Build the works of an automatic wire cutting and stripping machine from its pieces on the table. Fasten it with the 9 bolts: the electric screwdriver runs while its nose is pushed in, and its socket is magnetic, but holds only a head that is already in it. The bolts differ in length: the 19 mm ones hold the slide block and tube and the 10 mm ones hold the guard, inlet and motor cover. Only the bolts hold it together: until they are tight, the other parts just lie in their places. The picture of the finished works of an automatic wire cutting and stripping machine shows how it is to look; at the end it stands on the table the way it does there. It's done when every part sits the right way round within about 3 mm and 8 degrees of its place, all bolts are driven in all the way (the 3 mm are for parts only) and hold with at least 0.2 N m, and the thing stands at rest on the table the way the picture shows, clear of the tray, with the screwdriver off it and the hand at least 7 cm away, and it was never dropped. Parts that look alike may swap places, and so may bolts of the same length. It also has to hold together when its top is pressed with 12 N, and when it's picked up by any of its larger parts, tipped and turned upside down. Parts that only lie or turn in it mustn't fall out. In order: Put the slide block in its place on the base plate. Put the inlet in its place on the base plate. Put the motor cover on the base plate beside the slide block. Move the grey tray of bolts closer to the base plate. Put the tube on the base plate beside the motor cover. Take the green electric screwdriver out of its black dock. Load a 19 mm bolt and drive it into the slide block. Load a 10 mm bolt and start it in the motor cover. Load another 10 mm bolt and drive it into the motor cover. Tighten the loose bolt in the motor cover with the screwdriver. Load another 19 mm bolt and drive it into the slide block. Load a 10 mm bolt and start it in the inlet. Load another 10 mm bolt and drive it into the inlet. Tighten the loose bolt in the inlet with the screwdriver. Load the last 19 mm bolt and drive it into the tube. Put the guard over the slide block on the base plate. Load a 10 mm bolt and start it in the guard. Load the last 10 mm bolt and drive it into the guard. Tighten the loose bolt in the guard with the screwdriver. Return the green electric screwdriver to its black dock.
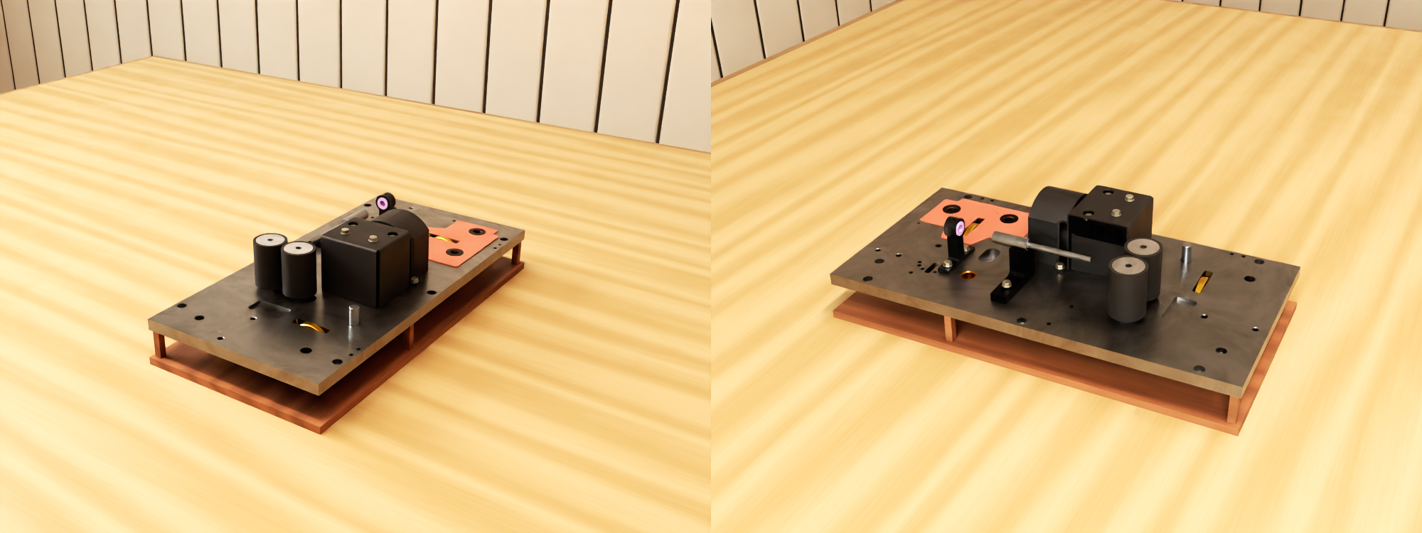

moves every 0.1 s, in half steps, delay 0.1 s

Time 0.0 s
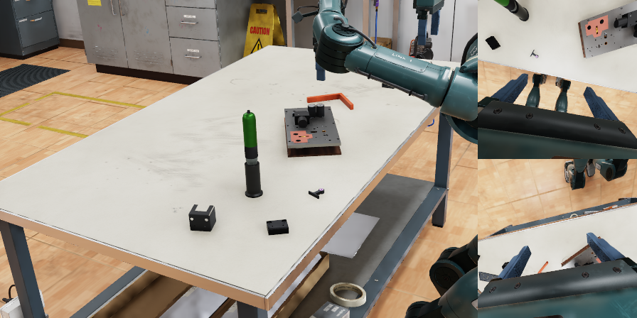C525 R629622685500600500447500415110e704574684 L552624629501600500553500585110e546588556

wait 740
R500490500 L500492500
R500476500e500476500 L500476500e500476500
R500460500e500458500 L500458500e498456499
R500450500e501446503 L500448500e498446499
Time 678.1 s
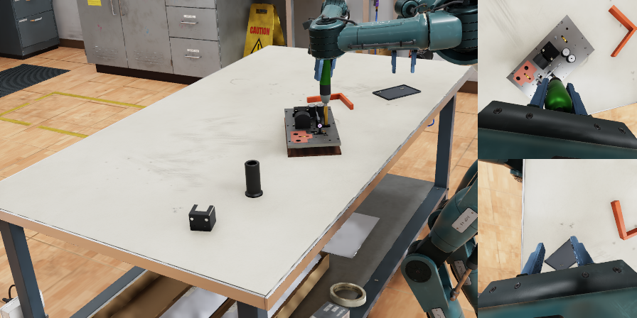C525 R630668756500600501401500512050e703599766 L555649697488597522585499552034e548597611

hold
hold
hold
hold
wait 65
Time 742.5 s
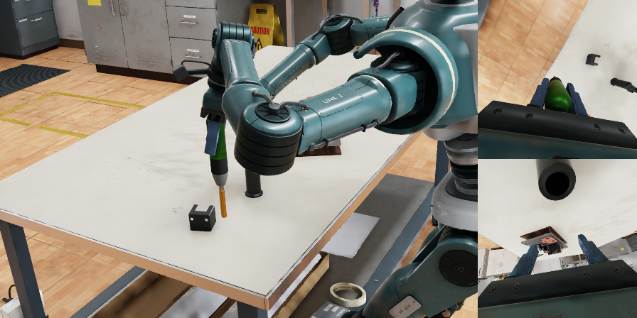C525 R504666624516571569403500523078e553600625 L476624516476597506524500597034e502588439

B499540500
B500539500
B500538500
B500537500
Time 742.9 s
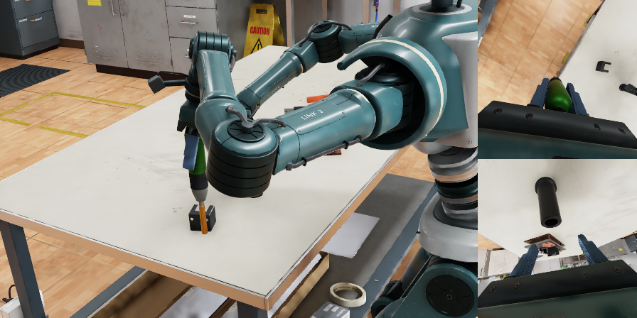C525 R495666609516570569403500523078e544600611 L467624501476597506524500597034e493588425

B500537500
B500536500
B500535499
B499534499
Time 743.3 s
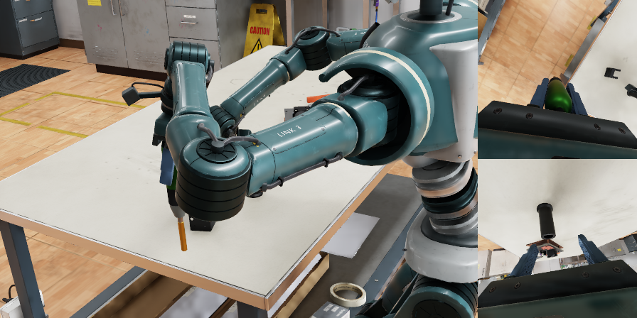C525 R487666598516570569403500523078e535600598 L460624489476597506524500597034e484588412

B499533500
B500533500
B500532500
B500530500
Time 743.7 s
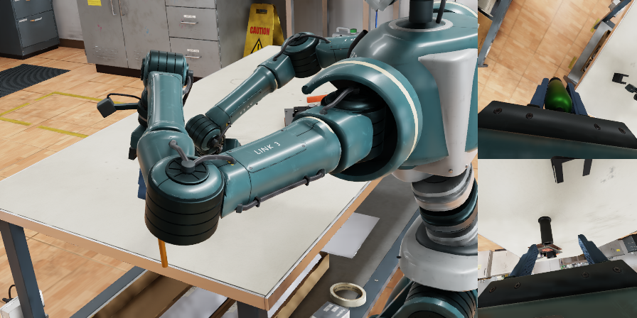C525 R480666585516570569403500523078e528600585 L452624477476597506524500597034e477588400

B500528500
B500527500
B500526500
B500524500
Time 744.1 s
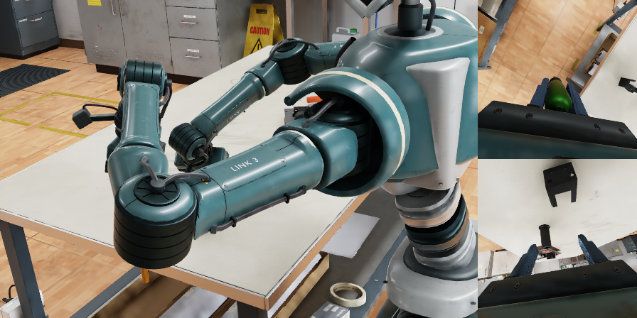C525 R473666575516571569403500523078e521600575 L445624467476597506524500597034e470588389

B499523500
B499521500
B500520500
B500518500
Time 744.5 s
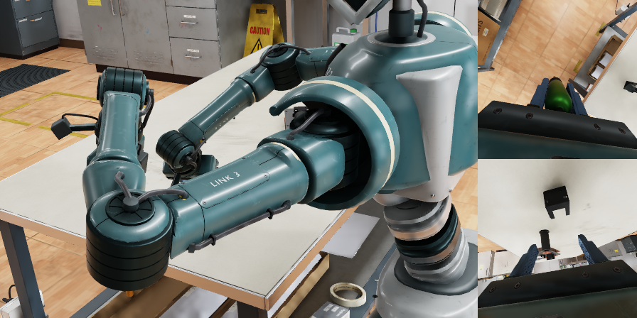C525 R467666566516570569403500523078e516600567 L440624457476597506524500597034e465588381

B500516500
B500515500
B500513500
B500511499
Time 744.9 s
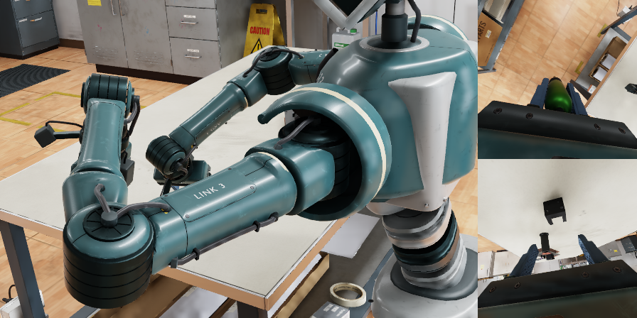C525 R464666560516570569403500523078e513600562 L436624452476597506524500597034e462588376

B500509499
B500508500
B500506501
B500504500
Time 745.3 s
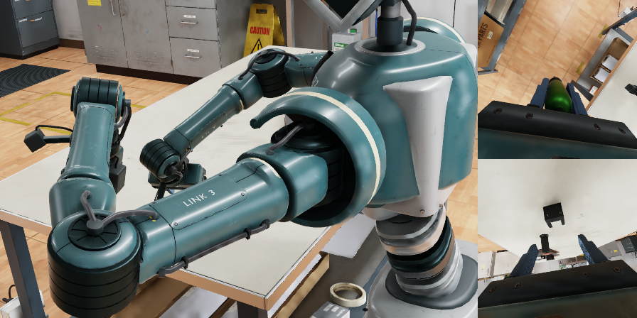C525 R462666557516570569403500523078e511600559 L434624449476597506524500597034e460588373

B500503500
hold
hold
hold
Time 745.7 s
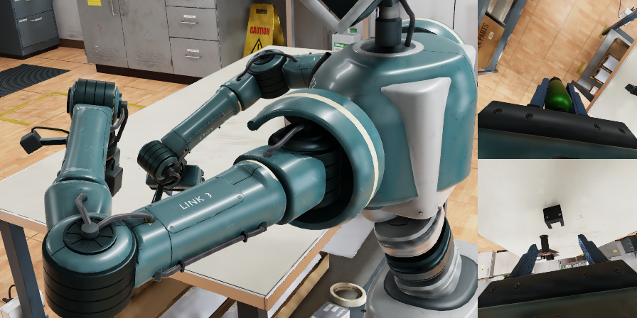C525 R461666557516570569403500523078e511600558 L434624448476597506524500597034e459588372

hold
hold
hold
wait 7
R500510500
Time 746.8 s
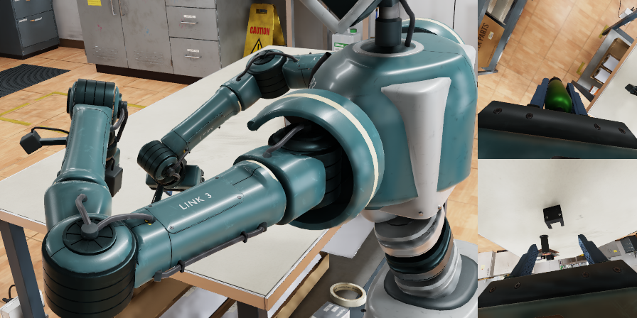C525 R461666557516571569403500523078e511600558 L434624448476597506524500597034e459588372

R503532499
R504552500500498500500
R505558503
R502548504
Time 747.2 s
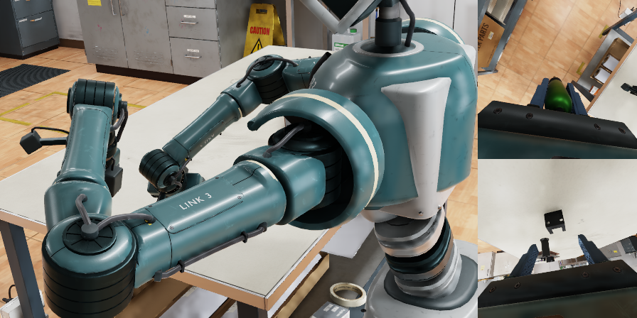C525 R462674557516570569403500522078e511605556 L434624448476597506524500597034e459588372

R501524503
hold
hold
hold
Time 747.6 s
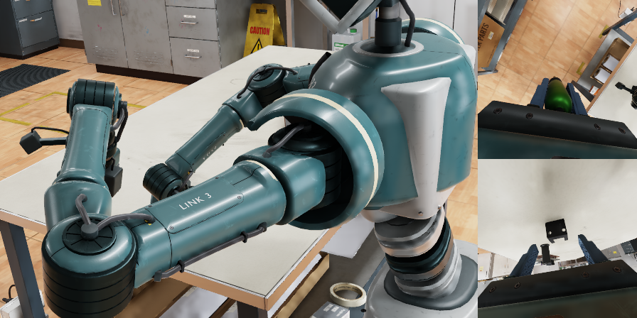C525 R462678558516571569402500522078e511607556 L434624448476597506524500597034e459588372

hold
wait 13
R501504503500500500496
R504516516
R507526527500500500496
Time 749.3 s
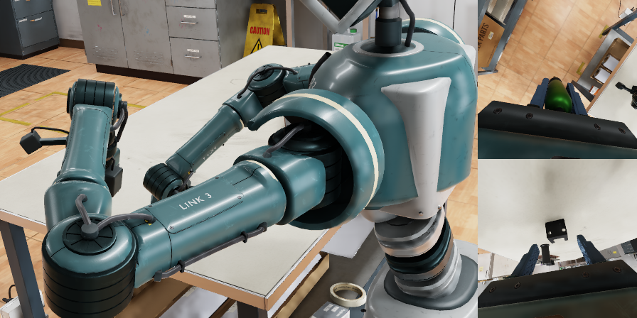C525 R462680559516570569402500522074e511607556 L434624448476597506524500597034e459588372

R508532534
R509532533498500499497
R507526527
R503518518500500500497
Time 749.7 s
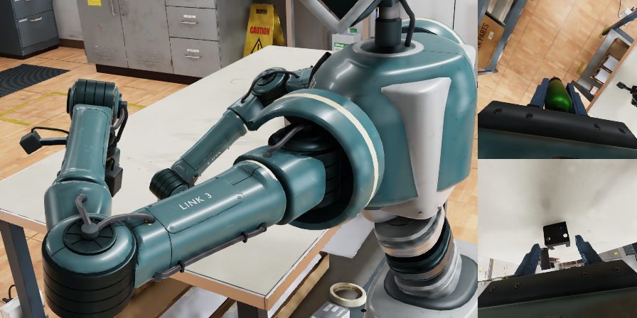C525 R464686566516571569402501522067e513610559 L434624448476597506524500597034e459588372

R503514515
R503510511
hold
hold
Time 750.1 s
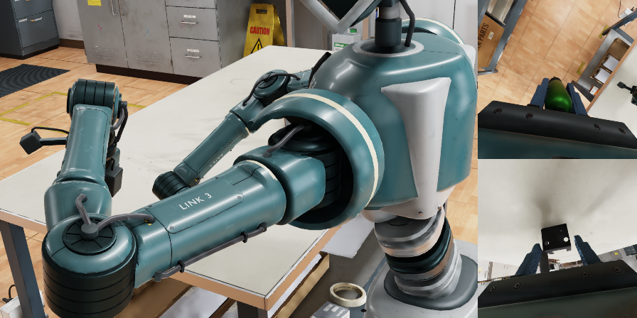C525 R465688568516571569403501522064e514611559 L434624448476597506524500597034e459588372

R500500500499500502460
R500500500499500502460
R500500500500500500460
R500500500500500500490
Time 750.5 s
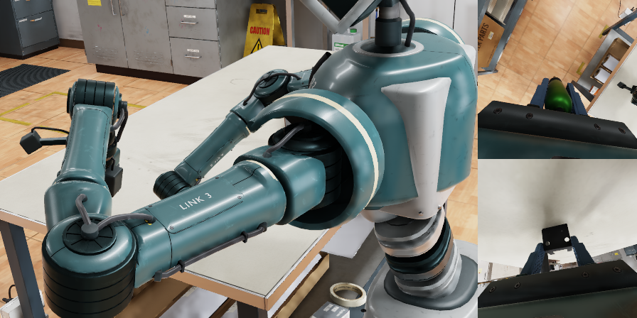C525 R465689568516571569403500522051e514611559 L434624448476597506524500597034e459588372

R500500500500500500490
R500500500500500500490
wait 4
R502500501
hold
hold
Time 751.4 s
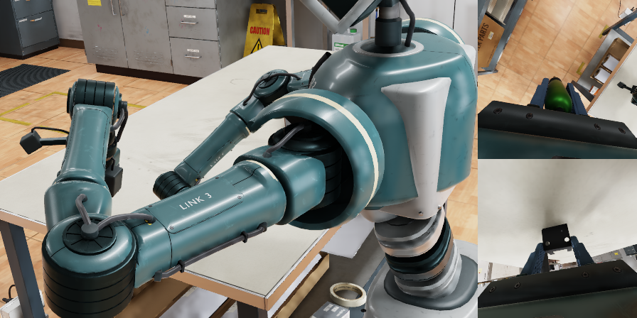C525 R465689568516571569402500522051e514611559 L434624448476597506524500597034e459588372

hold
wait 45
R500492500
R499474502
R499460502497500501500
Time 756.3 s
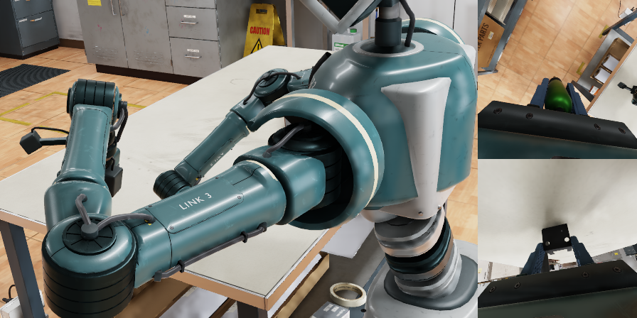C525 R464685568516571568402500522051e514610560 L434624448476597506524500597034e459588372

R500460500488502505500
R502466501479510513500
R503472506468522523500
R509472517465536533500
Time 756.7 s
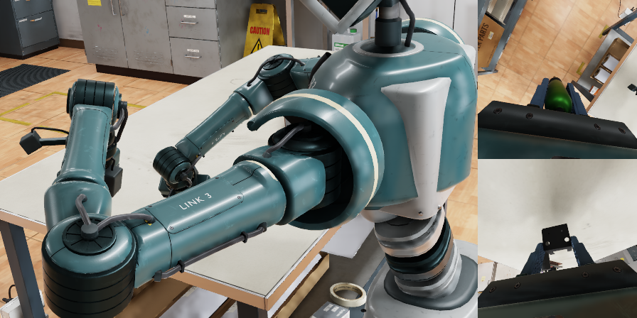C525 R465678569512584552406493534051e519604570 L434624448476597506524500597034e459588372

R514466529469548538500
R519466536476558537500
R522466542484564532500
R523466548490566529500
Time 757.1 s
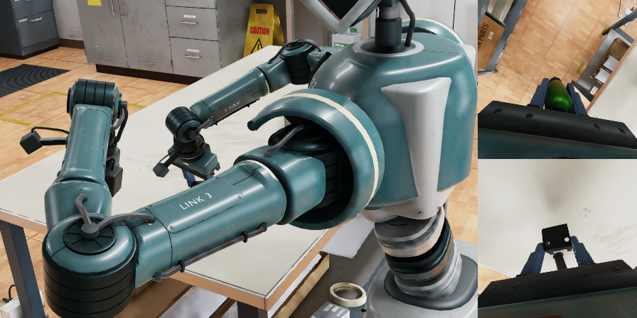C525 R469671576507593535430480568051e533601583 L434624448476597506524500597034e459588372

R525466549496568528500
R527466550499570525500
R528466553502570524500
R528466555507570525500
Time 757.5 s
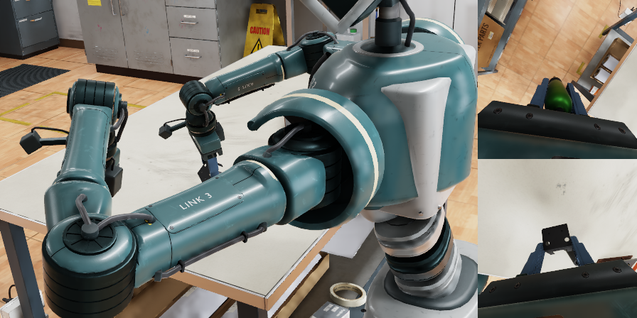C525 R474664587505595530478472593051e543599590 L434624448476597506524500597034e459588372

R526466559508570526500
R524470560509570524500
R522474559511568525500
R522478559515568527500
